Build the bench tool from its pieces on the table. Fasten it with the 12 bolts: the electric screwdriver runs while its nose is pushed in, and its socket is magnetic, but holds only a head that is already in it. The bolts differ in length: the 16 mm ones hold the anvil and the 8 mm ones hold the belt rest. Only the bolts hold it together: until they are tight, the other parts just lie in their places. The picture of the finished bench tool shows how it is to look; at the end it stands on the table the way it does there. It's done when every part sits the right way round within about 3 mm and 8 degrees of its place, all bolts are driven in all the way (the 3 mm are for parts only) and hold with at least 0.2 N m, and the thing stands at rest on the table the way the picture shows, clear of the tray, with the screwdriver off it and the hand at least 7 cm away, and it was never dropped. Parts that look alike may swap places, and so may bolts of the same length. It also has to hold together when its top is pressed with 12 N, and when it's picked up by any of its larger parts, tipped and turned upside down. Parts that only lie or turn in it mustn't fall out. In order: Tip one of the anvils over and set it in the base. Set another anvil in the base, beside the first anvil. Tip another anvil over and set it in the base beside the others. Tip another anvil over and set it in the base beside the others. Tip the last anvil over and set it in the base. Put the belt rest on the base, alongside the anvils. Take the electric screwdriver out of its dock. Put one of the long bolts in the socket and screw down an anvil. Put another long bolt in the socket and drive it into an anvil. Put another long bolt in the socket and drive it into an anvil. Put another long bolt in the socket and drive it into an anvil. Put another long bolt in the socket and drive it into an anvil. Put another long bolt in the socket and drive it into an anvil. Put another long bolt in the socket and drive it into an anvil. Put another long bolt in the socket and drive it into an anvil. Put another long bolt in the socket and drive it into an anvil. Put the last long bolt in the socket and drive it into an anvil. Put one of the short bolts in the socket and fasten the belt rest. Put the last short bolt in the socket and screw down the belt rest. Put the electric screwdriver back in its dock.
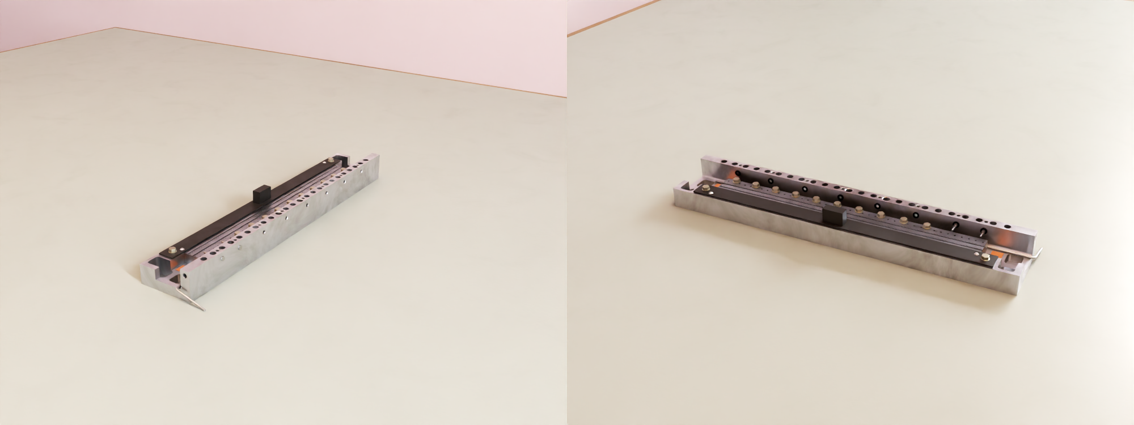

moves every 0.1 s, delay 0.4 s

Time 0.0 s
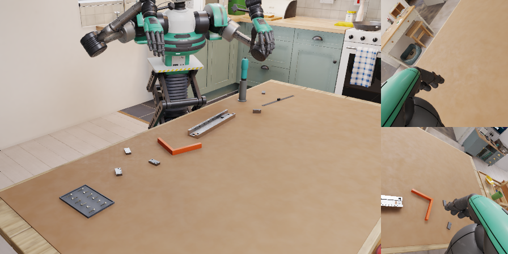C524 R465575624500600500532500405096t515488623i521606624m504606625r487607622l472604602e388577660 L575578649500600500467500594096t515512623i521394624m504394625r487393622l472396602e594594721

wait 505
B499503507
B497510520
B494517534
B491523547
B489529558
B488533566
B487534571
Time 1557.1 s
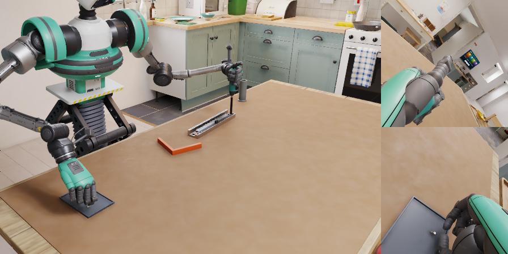C524 R421653464494600500575505434001t518536606i518559608m506544574r490540566l478539559e330588515 L539602628443499418418501557000t565404579i521455580m505457580r489464577l471450577e465620689

hold
L500504500
hold
L501501500
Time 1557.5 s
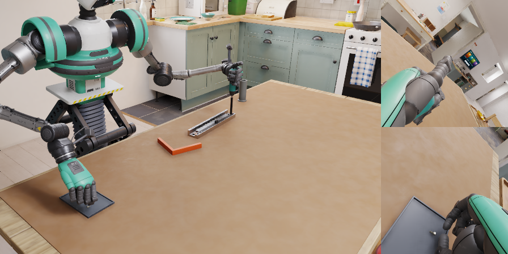C524 R421653464494600500575505434001t518536606i518559608m506544574r490540566l478539559e330588515 L539602628443499418418501557000t565404579i521455580m505457580r489464577l471450577e465620689

L501497500
L501497500
hold
hold
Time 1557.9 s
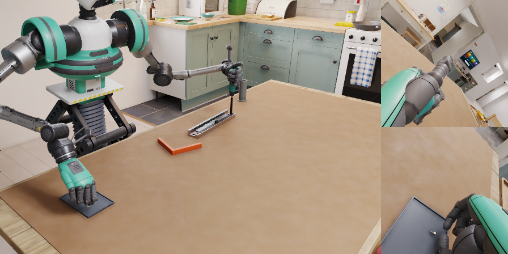C524 R421653464494600500575505434001t518536606i518559608m506544574r490540566l478539559e330588515 L539602628443499418418501557000t565404579i521455580m505457580r489464577l471450577e465620689

hold
hold
hold
hold
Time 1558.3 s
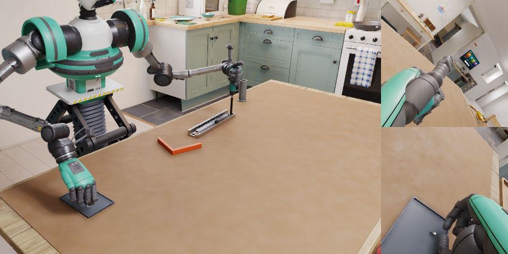C524 R422653464494600500575505434001t518536606i518559608m506544574r490540566l478539559e330588515 L539602628443498418418500557000t565404579i521455580m505457580r489464577l471450577e465620689

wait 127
L500500500
L499502500
L499504500
L500505500
L500505500
hold
hold
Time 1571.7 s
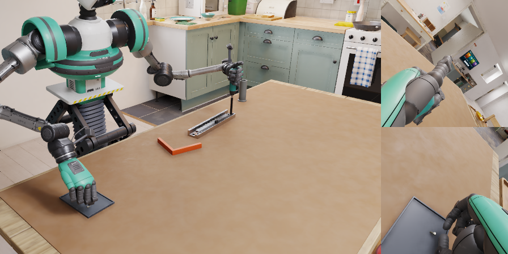C524 R421653464494600500575505434001t518536606i518559608m506544574r490540566l478539559e330588515 L539602628443499418418501557000t565404579i521455580m505457580r489464577l471450577e465620689

hold
L501503501
hold
L501503500
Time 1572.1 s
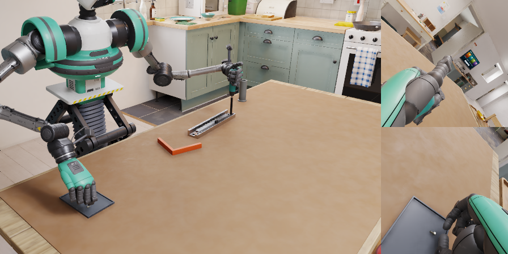C524 R421653464494600500575505434001t518536606i518559608m506544574r490540566l478539559e330588515 L539603628443499418418501557000t565404579i521455580m505457580r489464577l471450577e465620689

hold
L500501500
L500497499l500501499
L500496499r500500495
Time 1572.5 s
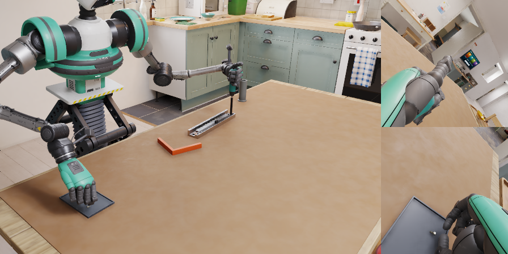C524 R421653464494600500575505434001t518536606i518559608m506544574r490540566l478539559e330588515 L539603628443499418418501557000t565404579i521455580m505457580r489464577l471450577e465620689

L501498500
hold
hold
hold
